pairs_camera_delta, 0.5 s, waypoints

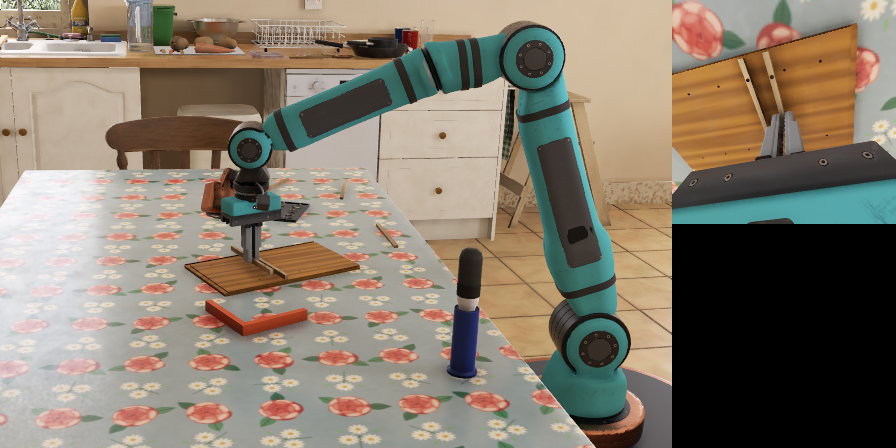R -169 62 1785, -3 96 30, -83 14 -54, 5. Base. Camera 1395, 3 -95 -30

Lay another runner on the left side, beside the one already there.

position x=-10 y=+10 z=-5 rotation rx=-0.2 ry=-0.4 rz=-0.2 grip=+1 | base forward=+0 left=+0 turn_left=+0.0
